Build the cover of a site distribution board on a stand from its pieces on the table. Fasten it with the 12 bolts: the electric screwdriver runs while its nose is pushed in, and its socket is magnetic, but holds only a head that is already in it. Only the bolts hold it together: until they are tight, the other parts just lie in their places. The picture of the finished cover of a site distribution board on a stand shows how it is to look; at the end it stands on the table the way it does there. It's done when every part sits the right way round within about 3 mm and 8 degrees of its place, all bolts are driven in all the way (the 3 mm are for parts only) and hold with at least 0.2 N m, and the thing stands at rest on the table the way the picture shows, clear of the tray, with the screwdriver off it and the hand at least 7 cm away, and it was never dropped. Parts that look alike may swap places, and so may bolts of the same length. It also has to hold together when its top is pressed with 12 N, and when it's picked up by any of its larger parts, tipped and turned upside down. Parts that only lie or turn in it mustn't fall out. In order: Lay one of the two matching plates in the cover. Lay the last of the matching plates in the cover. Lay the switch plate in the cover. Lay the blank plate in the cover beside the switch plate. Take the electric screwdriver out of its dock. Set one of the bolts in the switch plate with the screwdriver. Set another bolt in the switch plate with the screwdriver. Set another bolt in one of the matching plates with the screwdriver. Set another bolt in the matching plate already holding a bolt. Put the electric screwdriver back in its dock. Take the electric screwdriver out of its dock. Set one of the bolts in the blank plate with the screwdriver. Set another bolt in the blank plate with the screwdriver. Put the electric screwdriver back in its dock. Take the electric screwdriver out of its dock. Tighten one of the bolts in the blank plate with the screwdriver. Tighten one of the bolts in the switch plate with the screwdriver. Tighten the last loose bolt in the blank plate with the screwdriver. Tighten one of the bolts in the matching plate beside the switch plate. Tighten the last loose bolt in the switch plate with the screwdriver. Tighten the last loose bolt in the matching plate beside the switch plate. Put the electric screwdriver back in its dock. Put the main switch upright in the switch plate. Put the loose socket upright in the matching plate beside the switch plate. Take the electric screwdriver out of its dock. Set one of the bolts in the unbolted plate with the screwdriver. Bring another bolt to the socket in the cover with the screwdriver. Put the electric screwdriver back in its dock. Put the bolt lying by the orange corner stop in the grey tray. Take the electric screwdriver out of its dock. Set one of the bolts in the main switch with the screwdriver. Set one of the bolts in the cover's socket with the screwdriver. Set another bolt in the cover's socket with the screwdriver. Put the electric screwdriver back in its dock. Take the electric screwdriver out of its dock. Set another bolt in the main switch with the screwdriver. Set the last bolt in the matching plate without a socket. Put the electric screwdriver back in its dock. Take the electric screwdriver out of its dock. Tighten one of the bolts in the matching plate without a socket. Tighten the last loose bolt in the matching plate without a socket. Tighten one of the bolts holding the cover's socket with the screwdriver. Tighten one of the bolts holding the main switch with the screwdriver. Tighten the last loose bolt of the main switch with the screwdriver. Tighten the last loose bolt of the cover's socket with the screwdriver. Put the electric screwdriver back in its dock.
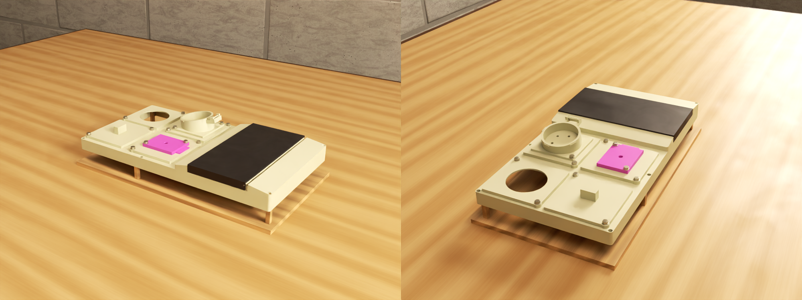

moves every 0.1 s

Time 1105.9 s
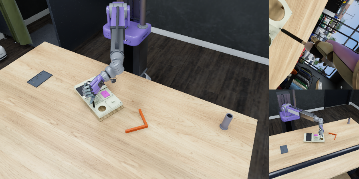C545 R429708453405530506498512401000t565596579i521545588m505536582r489535579l472540574e475687503

R500496502
hold
hold
R500499501
hold
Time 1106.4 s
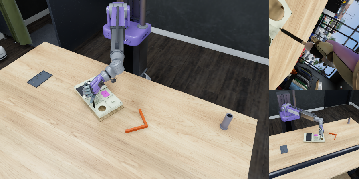C545 R429708453405530506498512401000t565596579i521545588m505536582r489535579l472540574e475686503

R500499501
R500499502
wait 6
R500499501
hold
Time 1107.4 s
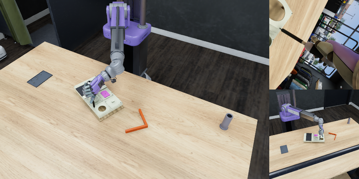C545 R429708453405530506498512401000t565596579i521545588m505536582r489535579l472540574e475687504

hold
hold
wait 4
R499499502
hold
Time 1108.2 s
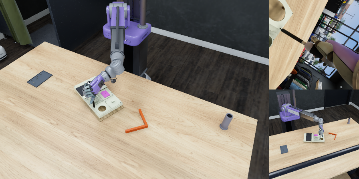C545 R429709453405530506498512401000t565595579i521545588m505536582r489535579l472540574e475687504

R500499502
R500499502
R500500502
hold
R500499501
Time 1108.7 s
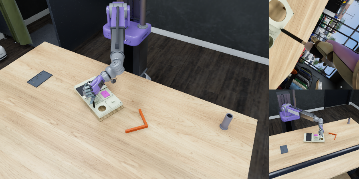C545 R429709454405530506498512401000t565595579i521545588m505536582r489535579l472540574e475688504

hold
R500499501
hold
R500499501
hold
hold
R499499501
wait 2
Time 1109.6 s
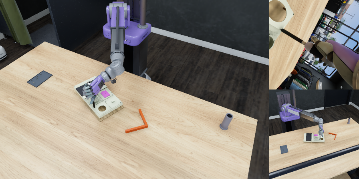C545 R429710454405530506498512401000t565596579i521545588m505536582r489535579l472540574e475688504

hold
hold
R500498502
R500497502
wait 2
R500498501
R500499501
hold
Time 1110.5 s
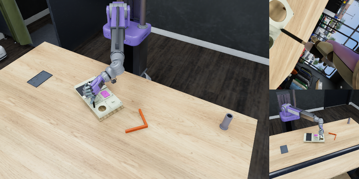C545 R429709454405530506498512401000t565595579i521545588m505536582r489535579l472540574e475688504

hold
R499499501
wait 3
R500499502
hold
hold
R499498501
R499497501
hold
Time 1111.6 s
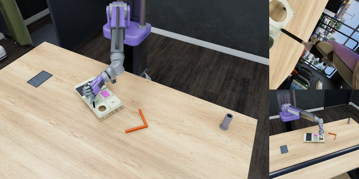C545 R429709454405530506498512401000t565595579i521545588m505536582r489535579l472540574e475688504

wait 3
R500499502
hold
hold
R500499501
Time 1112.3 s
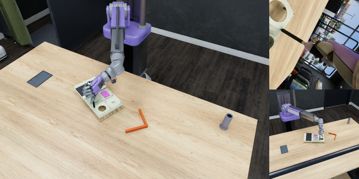C545 R429710454405530506498512401000t565595579i521545588m505536582r489535579l472540574e475688504

hold
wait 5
R500497502
hold
R500497501
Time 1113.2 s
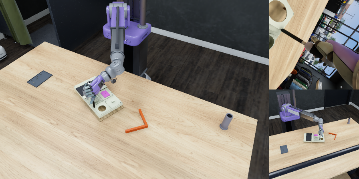C545 R429709454405530506498512401000t565595579i521545588m505536582r489535579l472540574e475688504

hold
hold
hold
R500499501
hold
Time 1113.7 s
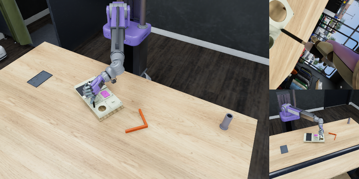C545 R429709454405530506498512401000t565595579i521545588m505536582r489535579l472540574e475688504

hold
R500499502
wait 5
R500498501
R500497501
hold
R499497501
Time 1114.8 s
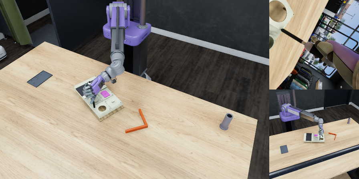C545 R429709454405530506498512401000t565596579i521545588m505536582r489535579l472540574e475688504

hold
R499498501
R499499501
hold
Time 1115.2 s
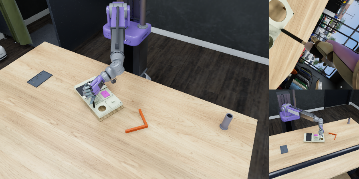C545 R429709454405530506498512401000t565595579i521545588m505536582r489535579l472540574e475688504

hold
R500499502
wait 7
R499499502
hold
hold
hold
hold
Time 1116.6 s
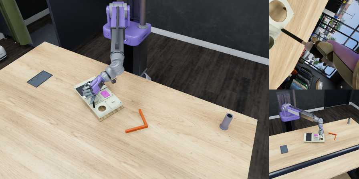C545 R429710454405530506498511401000t565596579i521545588m505536582r489535579l472540574e475688504

hold
R499500501
R498501501
R497502501
R497503501
hold
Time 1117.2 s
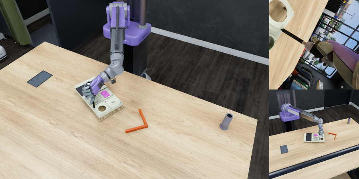C545 R428710454405531506498511401000t565596579i521545587m505536582r489535579l472540574e474688504

hold
hold
hold
hold
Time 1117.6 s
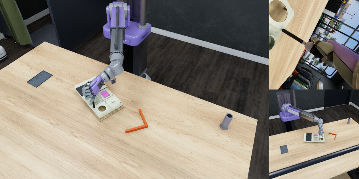C545 R428711454405532506498511401000t565596579i521545587m505536582r489535579l472540574e474688504

hold
hold
hold
hold
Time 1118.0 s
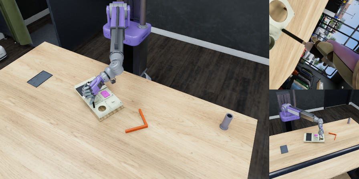C545 R428711454405532506498511401000t565596579i521545587m505536582r489535579l472540574e474688504

hold
hold
hold
hold
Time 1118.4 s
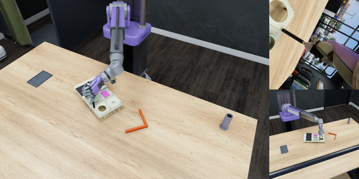C545 R428711454405532506498511401000t565596579i521545587m505536582r489535579l472540574e474688504

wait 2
R499500501
R500498501
hold
R500499501
hold
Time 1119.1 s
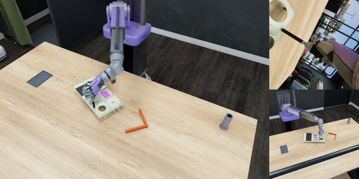C545 R428710454405531506498512401000t565596579i521545587m505536582r489535579l472540574e474688504

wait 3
R501500501
hold
R501499501
R499499502499500499500
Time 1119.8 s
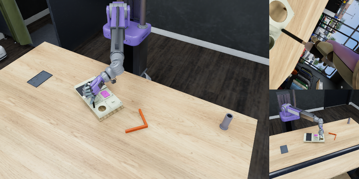C545 R429710454405531506498512401000t565596579i521545588m505536582r489535579l472540574e475688504

R494500505496500496500
R490502509493500492500
R488504511491500489500
R486505512490500487500
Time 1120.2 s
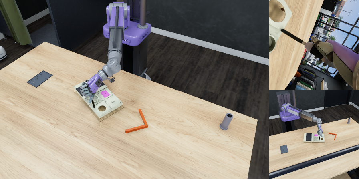C545 R426712456409541503498503400000t565596579i521545588m505536582r489535579l472540574e470687508

R486506513490500487500
R488506512490500488500
R489505510492500490500
R492503507494499493500
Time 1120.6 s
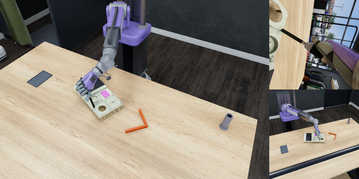C545 R421715461417555496498490401000t565595579i521545588m505536582r489535579l472540574e462688516

R496501504497499496500
hold
R500496501
hold
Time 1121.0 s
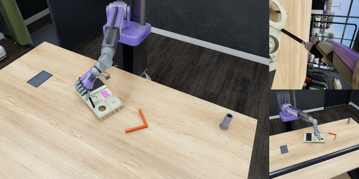C545 R420716461419558494498487401000t565595579i521545588m505536582r489535579l472540574e460688518

R500496502
hold
hold
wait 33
R499496502
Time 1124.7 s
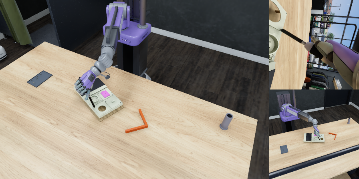C545 R420715461419558494498487401000t565595579i521545588m505536582r489535579l472540574e460687518

R498494502
R498490502501501501500
R500488501502501503500
R503485498504500506500
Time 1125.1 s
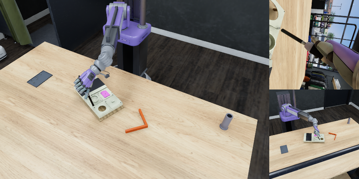C545 R419712462417556496498489401000t565595579i521545588m505536582r489535579l472540574e461685517

R505483496507500508500
R507482494509500510500
R509483494510500512500
R505484495510501512500
